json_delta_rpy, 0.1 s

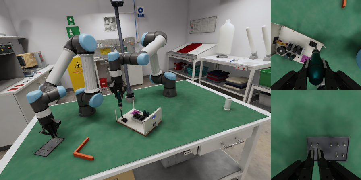R 372 -600 827, 0 7 -100, 83 -55 -3, 8. L 329 -147 984, 1 0 -100, -55 -84 0, 30. Camera 1167 -251 1360, -89 24 -38, 29 95 -8

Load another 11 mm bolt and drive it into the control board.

{"right": {"position": {"x": 0.0, "y": -1.8, "z": -6.7}, "rotation": {"roll": -0.5, "pitch": 0.2, "yaw": -0.1}, "grip": 0.11}, "left": {"grip": 0.23}}
